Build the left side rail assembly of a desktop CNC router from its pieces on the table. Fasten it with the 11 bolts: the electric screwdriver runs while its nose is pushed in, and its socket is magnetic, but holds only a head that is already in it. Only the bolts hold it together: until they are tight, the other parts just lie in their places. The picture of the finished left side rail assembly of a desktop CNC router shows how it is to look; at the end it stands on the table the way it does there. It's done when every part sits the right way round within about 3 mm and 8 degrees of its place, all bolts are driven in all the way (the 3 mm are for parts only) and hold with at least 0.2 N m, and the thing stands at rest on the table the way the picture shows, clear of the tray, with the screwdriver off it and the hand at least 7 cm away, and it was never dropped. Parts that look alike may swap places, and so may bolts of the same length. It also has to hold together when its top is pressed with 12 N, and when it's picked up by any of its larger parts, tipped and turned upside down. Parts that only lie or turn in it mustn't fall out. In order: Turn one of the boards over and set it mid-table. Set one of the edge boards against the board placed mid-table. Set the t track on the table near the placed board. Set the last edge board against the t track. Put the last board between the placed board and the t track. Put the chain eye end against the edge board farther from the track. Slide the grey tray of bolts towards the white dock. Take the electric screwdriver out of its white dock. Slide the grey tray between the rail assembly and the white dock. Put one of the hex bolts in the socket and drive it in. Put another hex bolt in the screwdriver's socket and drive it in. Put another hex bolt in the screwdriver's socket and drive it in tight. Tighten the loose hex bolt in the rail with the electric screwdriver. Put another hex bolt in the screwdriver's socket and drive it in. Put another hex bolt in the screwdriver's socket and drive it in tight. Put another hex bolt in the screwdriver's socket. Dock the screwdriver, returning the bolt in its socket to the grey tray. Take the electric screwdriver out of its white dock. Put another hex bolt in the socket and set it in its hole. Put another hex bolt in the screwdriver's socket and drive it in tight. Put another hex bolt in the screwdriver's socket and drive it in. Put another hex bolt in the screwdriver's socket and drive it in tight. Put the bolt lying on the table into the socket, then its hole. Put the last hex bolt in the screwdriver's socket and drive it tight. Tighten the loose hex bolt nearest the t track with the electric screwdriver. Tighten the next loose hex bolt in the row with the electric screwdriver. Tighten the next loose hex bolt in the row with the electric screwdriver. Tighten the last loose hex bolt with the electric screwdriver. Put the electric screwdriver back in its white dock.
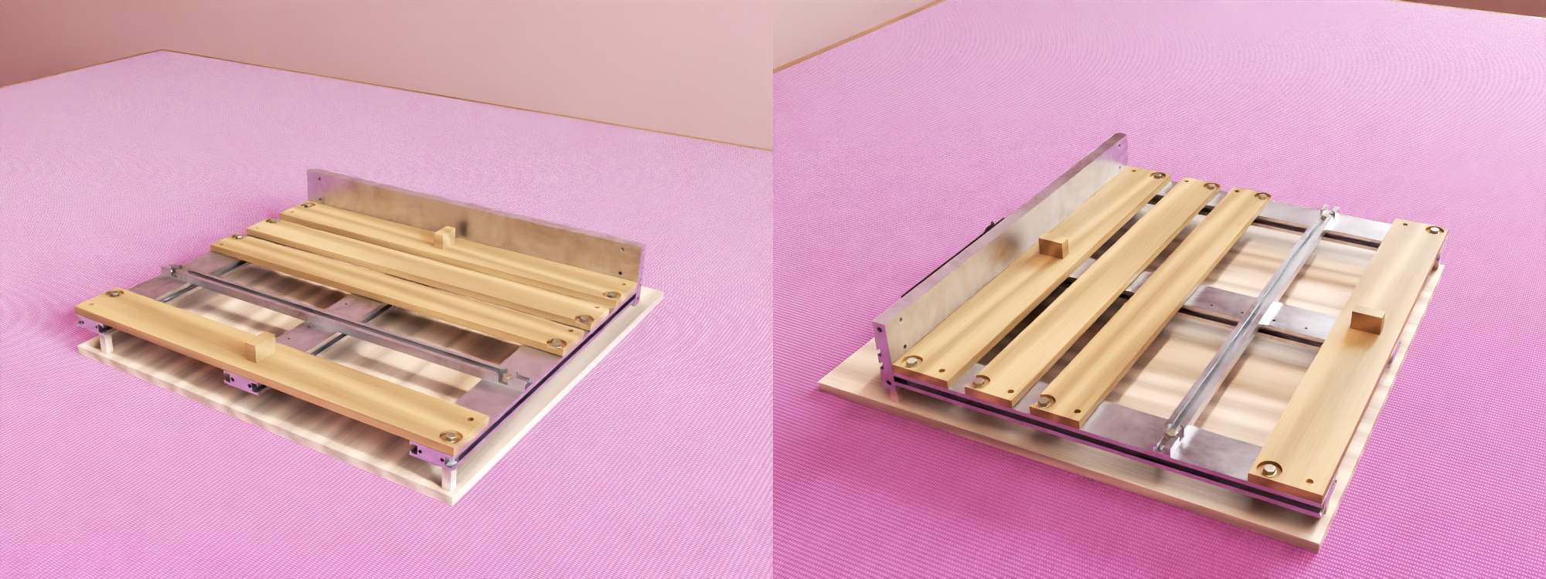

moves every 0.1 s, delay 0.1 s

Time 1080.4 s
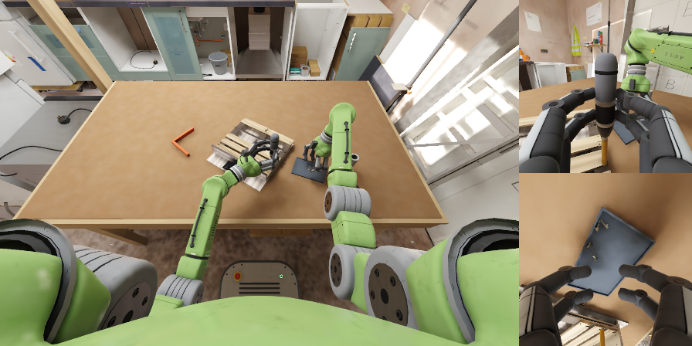C557 R555662363477597490515494401034t518475631i518525631m482525631r482475631e556611295 L510631358578498563563501422022t518519645i518481645m482481645r482520646e449635242 E500558

Li499543473m499542475r499457474
Li499543473m499542475r499457474
Li499543473m499542475r499457474
Li499543473m499542475r499457474
Li499543473m499542475r499457474
Li499543473m499542475r499457474
Li499543473m499542475r499457474
Li499543473m499542475r499457474
Li499543473m499542475r499457474
Li499543473m499542475r499457474
Li499543473m499542475r499457474
Li499543473m499542475r499457474
Li499543473m499542475r499457474
Li499543473m499542475r499457474
Li499543473m499542475r499457474
Li499543473m499542475r499457474
Li499543473m499542475r499457474
Li499543473m499542475r499457474
Li499543473m499542475r499457474
L500502499i499543473m499542475r499457474
L500498498i499543473m499542475r499457474
L499493498i499543473m499542475r499457474
L499487500i499543473m499542475r499457474
L498482501i499543473r499457474
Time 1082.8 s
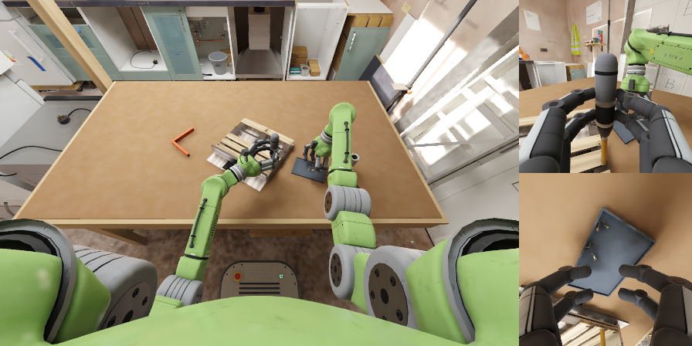C558 R555662363477597490515494401034t518475631i518525631m482525631r482475631e556611295 L510629357578499563563501422022t518520645i518481645m482481646r482520646e449634242 E500558

R500499498 L498485499i499543473r499457474
L499489498i499543473r499457474
L500495499i499543473r499457474
Li499543473r499457474
Li499543473r499457474
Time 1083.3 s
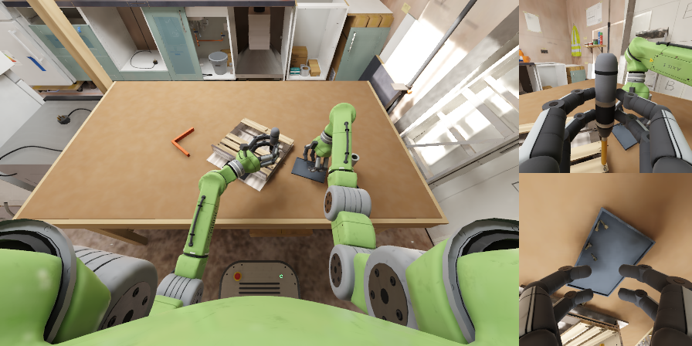C558 R555662363477597490515494401034t518475631i518525631m482525631r482475631e556611295 L509624358578499563563501422022t518520645i518481645m482481646r482520646e449633243 E500558

Li499543473r499457474
Li499543473r499457474
Li499543473r499457474
Lt501470485i499543473r499457474
Li499543473m499542475r499457474
Li499543473m499542475r499457474
Li499543473m499542475r499457474
Li499543473m499542475r499457474
Li499543473r499457474
Li499543473r499457474
Li499543473r499457474
Li499543473r499457474
Li499543473r499457474
Li499543473r499457474
Li499543473r499457474
Lr499457474
Lr499457474
Lr499457474
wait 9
Lt500471485
hold
hold
hold
hold
hold
R501499500501500499500
R502499500503499496500t500501500i500499500m500499500r500501500
R504500501505497491500t500502499i500498499m500498499r500502499 Lm500542474
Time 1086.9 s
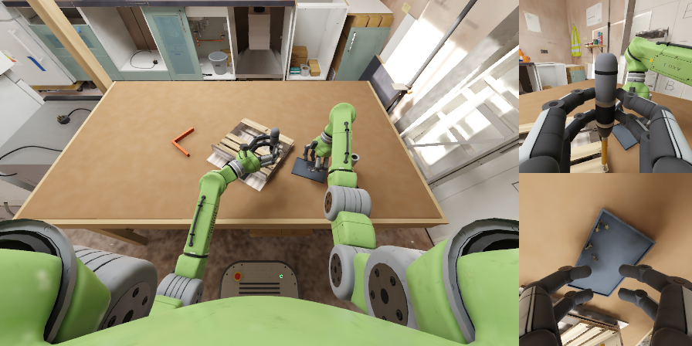C558 R555662363478597491515494401034t518475631i518525631m482525631r482475631e556611295 L510624358578499563563501422022t519520645i518481645m482481646r482520646e449633243 E500558

R506500503508495486500t500503499i500495498m500495498r500505498
R509500505510494482500t500503499
R511501506511493479500
R511501507511493479500t500499500i500502501m500502501r500499501
R511500507509494480500t500499501
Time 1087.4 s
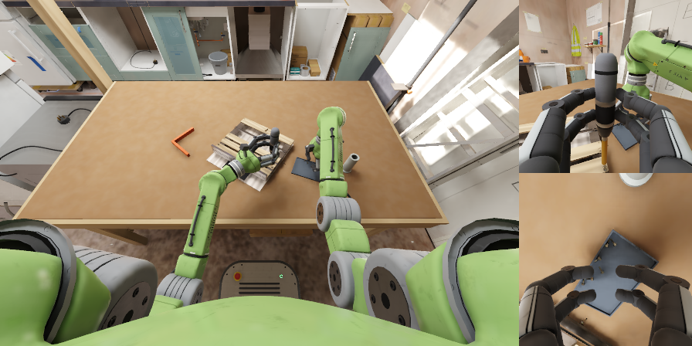C558 R560663366505600504524503403026t518478630i518521629m482520629r482479629e551619290 L510624358578499563563501422022t519520645i518481645m482481646r482520646e449633243 E500558

R509500505507495484500
R505500504505496489500i500501501m500501501
R502500502503498494500
hold
hold
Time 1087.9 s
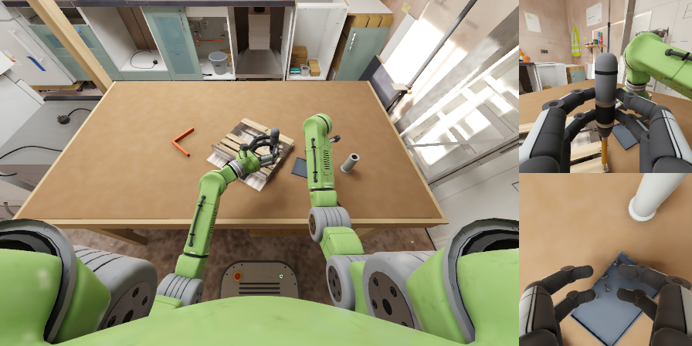C558 R565664369528595516533507406030t518477631i518523631m482523630r482478630e548625286 L510624358578499563563501422022t519520645i518481645m482481646r482520646e449633243 E500558

hold
hold
hold
hold
hold
hold
hold
hold
hold
hold
hold
hold
hold
hold
Lt499471485
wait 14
Lt501470485
hold
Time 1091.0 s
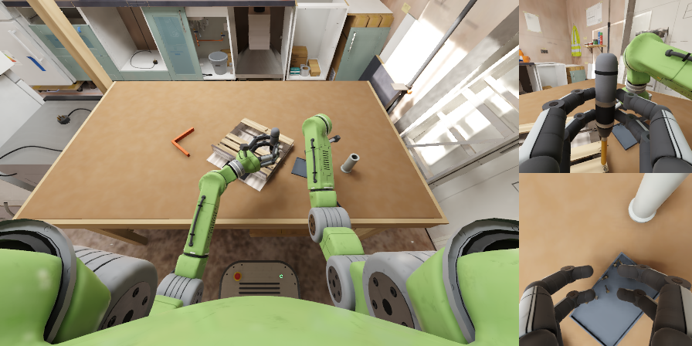C558 R565664369528594517533507406030t518477631i518523631m482523631r482478630e547625286 L510624358578499563563501422022t518520645i518481645m482481646r482520646e449633243 E500558

hold
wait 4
Rt500505500i500495500m500496500r500504501
R500500499i500490500m500490500r500509501
R500501499t500505500i500495500m500493500r500505500
Ri500495500m500495500r500505500
